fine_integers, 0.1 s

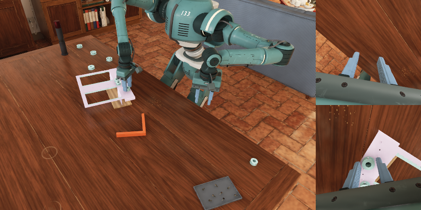R 467 19 848, 0 0 -100, 90 44 0, 35. L 332 400 924, 0 -1 -100, 57 -82 1, 42. Base. Camera 1012 867 1554, -51 -57 -64, -76 65 2
46668,1921,84818,-16659,-26605,1,3547,33236,39984,92356,29921,9340,6,4245,0,0,0

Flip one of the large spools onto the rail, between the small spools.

46491,1412,86218,-16890,-26458,1,3547,33241,39975,92354,29924,9345,-11,4245,12,1,-1
